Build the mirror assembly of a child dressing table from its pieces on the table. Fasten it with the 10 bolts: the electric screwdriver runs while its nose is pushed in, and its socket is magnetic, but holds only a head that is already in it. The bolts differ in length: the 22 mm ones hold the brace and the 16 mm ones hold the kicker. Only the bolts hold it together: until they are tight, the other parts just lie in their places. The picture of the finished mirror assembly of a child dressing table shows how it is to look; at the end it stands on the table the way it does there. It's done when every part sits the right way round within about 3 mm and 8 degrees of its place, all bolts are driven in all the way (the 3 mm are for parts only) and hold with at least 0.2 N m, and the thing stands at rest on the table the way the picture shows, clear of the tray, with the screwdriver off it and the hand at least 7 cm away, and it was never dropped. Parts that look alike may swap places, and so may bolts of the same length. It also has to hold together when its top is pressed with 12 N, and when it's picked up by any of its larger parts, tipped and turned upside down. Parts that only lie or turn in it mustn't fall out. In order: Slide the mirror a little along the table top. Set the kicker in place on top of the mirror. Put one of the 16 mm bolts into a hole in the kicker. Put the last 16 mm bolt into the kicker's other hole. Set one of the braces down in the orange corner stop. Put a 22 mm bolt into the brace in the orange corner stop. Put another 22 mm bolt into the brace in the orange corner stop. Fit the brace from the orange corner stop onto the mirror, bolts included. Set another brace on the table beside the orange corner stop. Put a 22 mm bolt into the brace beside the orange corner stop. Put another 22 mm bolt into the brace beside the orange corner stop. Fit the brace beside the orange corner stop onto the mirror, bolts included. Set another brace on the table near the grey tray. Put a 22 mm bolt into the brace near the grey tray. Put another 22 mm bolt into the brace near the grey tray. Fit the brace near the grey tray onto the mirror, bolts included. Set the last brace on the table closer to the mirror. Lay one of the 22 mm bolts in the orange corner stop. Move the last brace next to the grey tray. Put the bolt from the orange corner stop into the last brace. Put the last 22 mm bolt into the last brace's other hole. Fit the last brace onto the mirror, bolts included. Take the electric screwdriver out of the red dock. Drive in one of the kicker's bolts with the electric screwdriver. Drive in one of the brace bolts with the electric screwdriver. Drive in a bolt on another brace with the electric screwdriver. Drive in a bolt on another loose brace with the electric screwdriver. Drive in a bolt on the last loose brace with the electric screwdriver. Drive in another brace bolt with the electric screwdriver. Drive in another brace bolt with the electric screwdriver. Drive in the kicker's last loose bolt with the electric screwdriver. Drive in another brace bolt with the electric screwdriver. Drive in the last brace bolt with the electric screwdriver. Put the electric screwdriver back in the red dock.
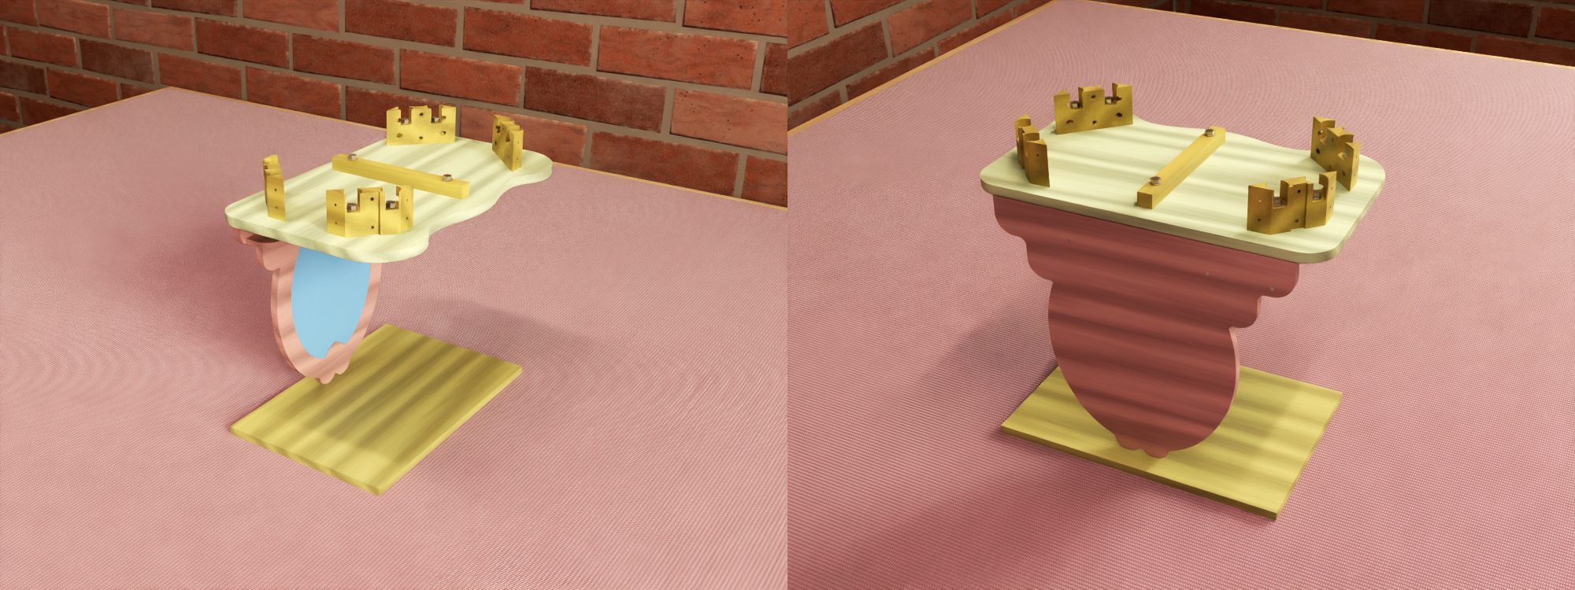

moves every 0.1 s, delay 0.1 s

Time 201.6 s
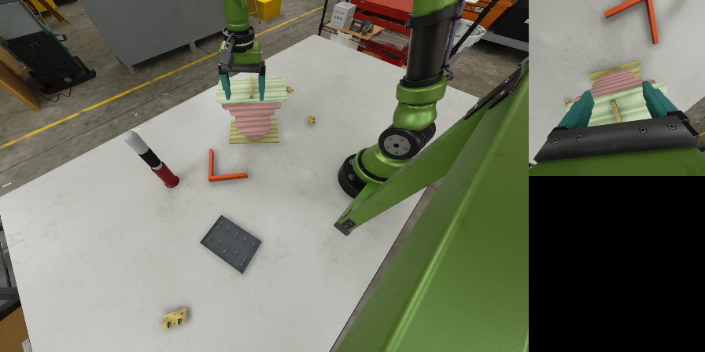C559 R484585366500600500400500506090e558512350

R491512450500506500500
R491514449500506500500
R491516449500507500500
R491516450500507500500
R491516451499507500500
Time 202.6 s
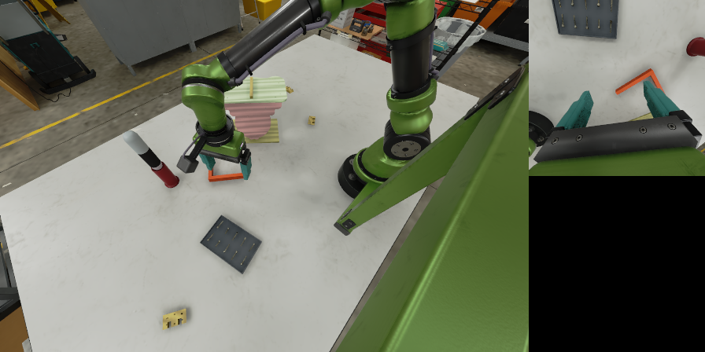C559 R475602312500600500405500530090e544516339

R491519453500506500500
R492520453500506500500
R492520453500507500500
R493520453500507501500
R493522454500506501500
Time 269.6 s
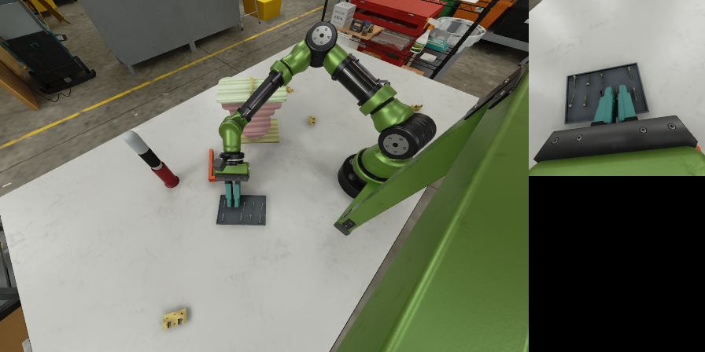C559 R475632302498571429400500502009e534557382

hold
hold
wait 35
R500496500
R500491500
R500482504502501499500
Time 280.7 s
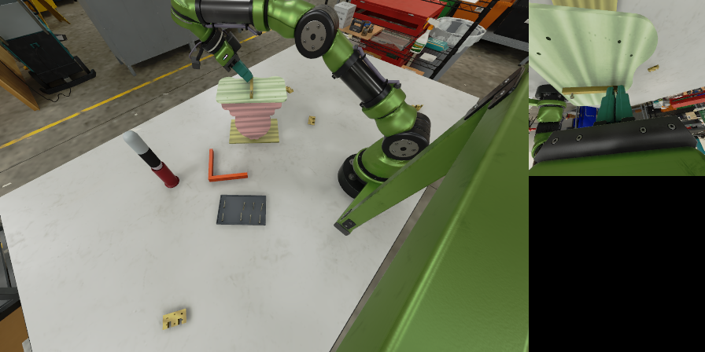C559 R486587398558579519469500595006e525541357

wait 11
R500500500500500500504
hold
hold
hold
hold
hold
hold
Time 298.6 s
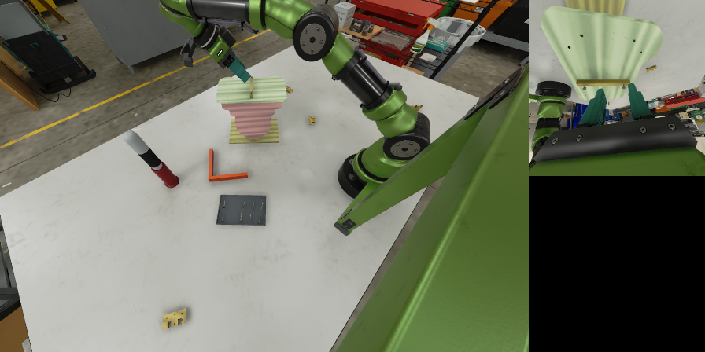C559 R482581391556579524462499592040e524538352

R485504453501472501500
R485506452502472501500
R485508451502472501500
R486510451501472500500
R487511452501472500500
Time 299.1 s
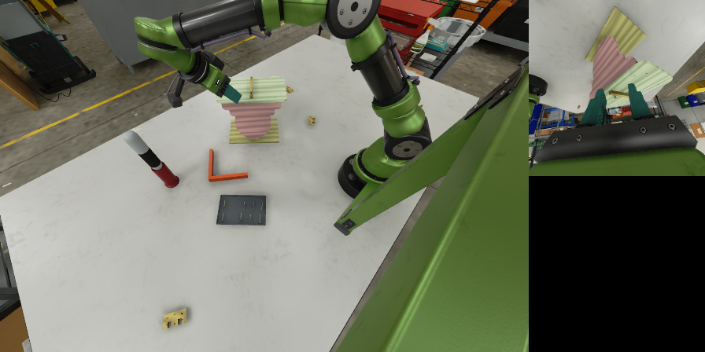C559 R474583366536578551422496562040e530526341

R487511452501472501500e505493488
R487511451501472501500
R487511452501472501500
R487513452501472500500
R487513451501472500500
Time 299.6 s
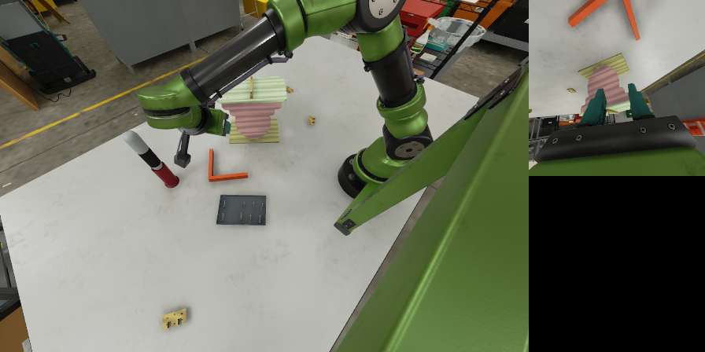C559 R467589340504577564401494513040e533523333

R487513450501472500500
R487514450501472501500e494505490
R486514449501472501500
R485514449501472501500
R486514448501472500500
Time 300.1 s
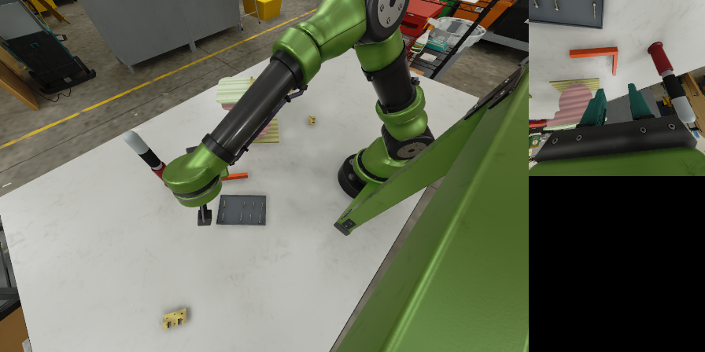C559 R460597313471575559408494462040e531524327

R486514448502472500500
R486514448501472501500
R487515448501472501500e490512491
R489516447501472501500
R490517445501471501500
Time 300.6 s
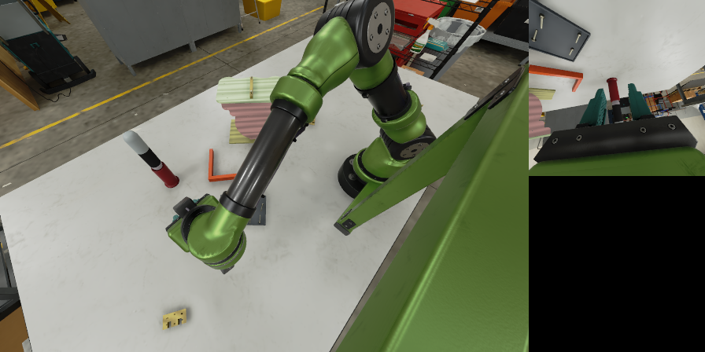C559 R453605284444573539440496420040e526530319

R490517445501471501500
R490517447501472500500
R490518447501472500500
R490519449501472501500e486524492
R492520452501473501500
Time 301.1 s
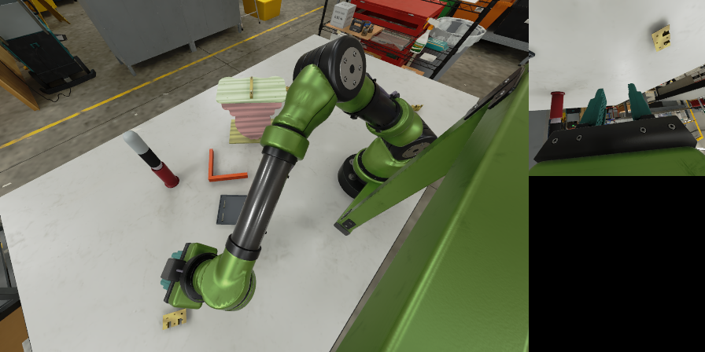C559 R448614255431572507488498401040e520539313

R494519459501478501500
R496517466500483501500
R496516476500490500500
R497517486500496500500
R498516494500499500500e495514497
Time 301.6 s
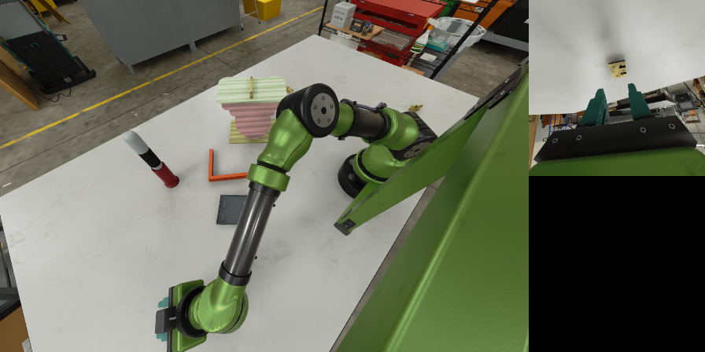C559 R445624234433572483525500403040e515551307

R499513499
R499507501
hold
hold
hold
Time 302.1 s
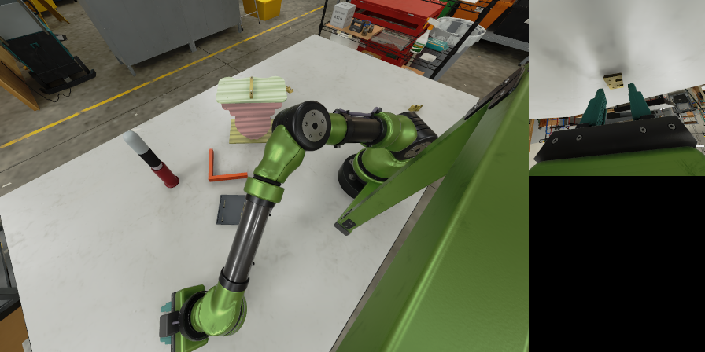C559 R444630232433572482525500403040e513555306

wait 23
R500502500
R500505500
R500507500
R500507499
R500505499
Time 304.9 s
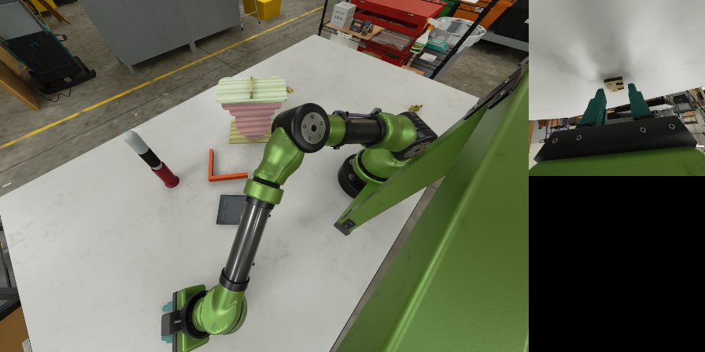C559 R444632232433572482525500403040e513556306

hold
hold
R499500501500500500494
hold
R500500500
R500500500500500500494
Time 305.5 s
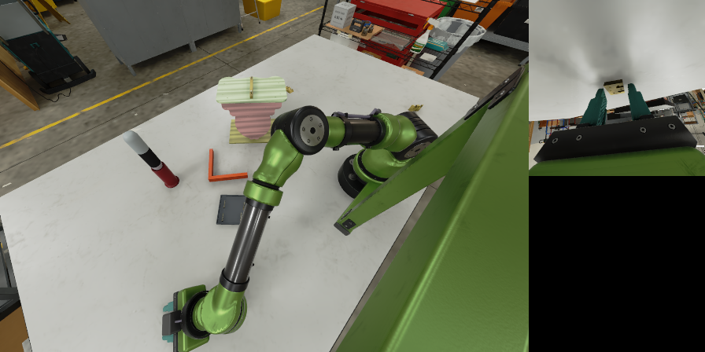C559 R444633232433572482525500403034e513557305

R500500500
R500500500500500500494
hold
hold
hold
R500500500500500500494
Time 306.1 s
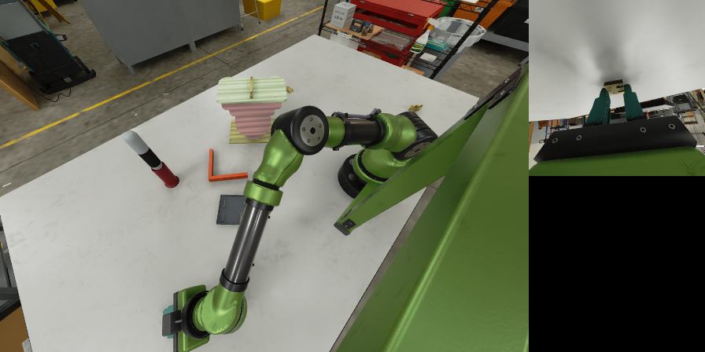C559 R444633232433572482525500403027e513557305

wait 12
R500498500
R500493500
R500487502
R501483507e501490510
R502480514500502500500
R503477527500505500500
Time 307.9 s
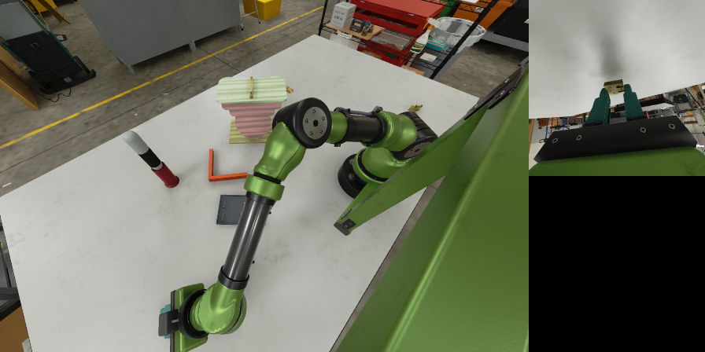C559 R444628233433572482525500403027e514554308

R504475538500507500500
R505476546500509500500
R506478550500511499500
R506479551500512499500
R506479551501511500500e516476528
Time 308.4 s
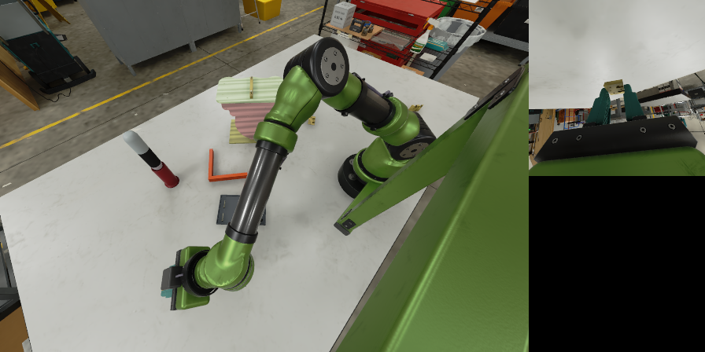C559 R447615254431572491512500401027e519539321

R505480552501511500500
R504481552500511500500
R504481553500512500500
R504482554500512499500
R504482553500511499500
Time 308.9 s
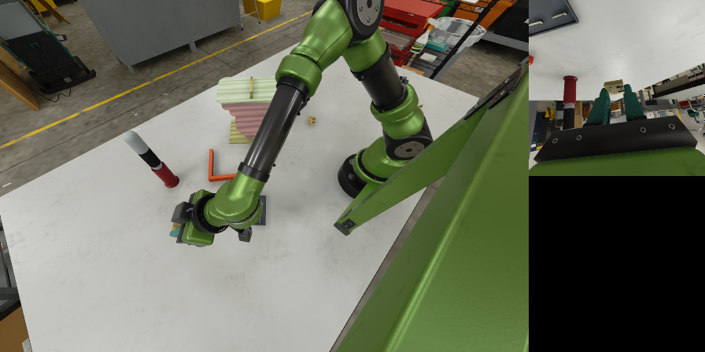C559 R449604282430571506492500400027e529526335

R504483552500511500500
R506483552500511500500
R507484553501511500500e525487516
R506483553501511500500
R506483553500511500500
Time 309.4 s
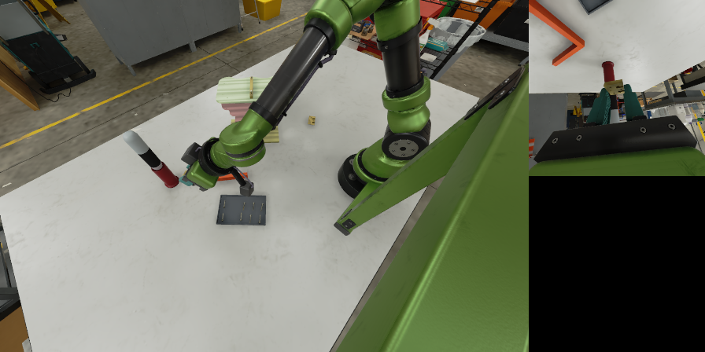C559 R452595310433572520472500404027e543518345

R506484552500511500500
R506485553500511500500
R506485554500511500500
R506486555500511500500
R506487555500511500500e515497508
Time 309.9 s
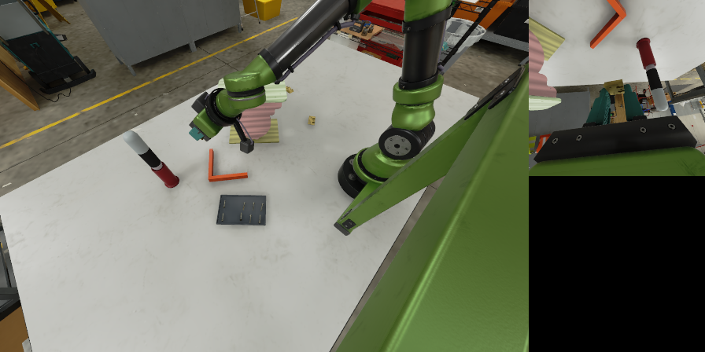C559 R456586339438572533453500412027e556512349

R506488553501510500500
R505490549501510500500
R504492544500509500500
R504497537500506500500
R504503528500503500500
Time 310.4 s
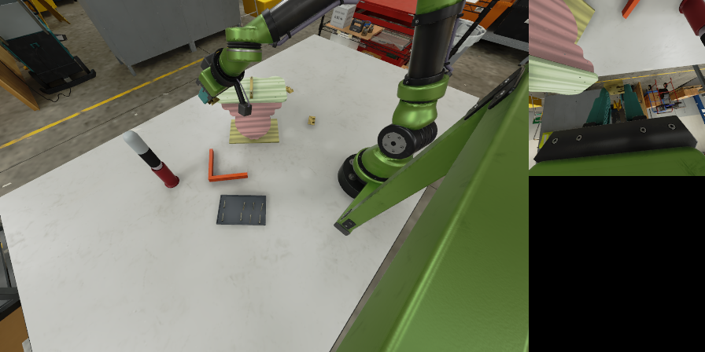C559 R458580366446572543437500422027e562511352

R503510516500502500500
R502514507
R500513502
R500510500
R500506500
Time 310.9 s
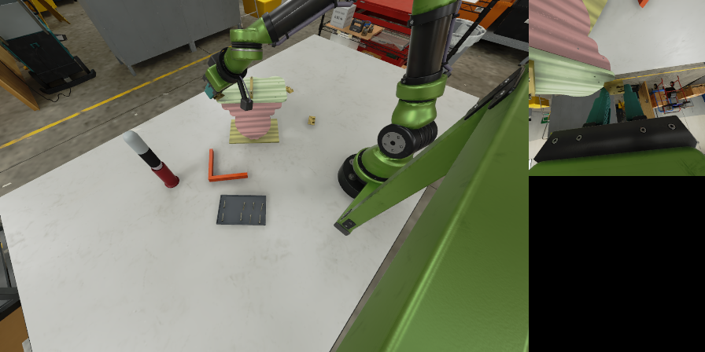C559 R460585375447572545435500424027e561513355

hold
hold
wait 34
R501501500
R501502500e500502504
R500502501
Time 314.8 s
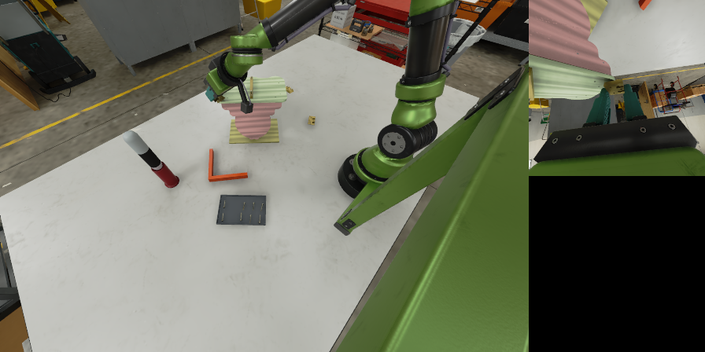C559 R460587375447572545435500424027e561513356

R500502501
R500502500
R500502500500500500514
R500501500500500500510
hold
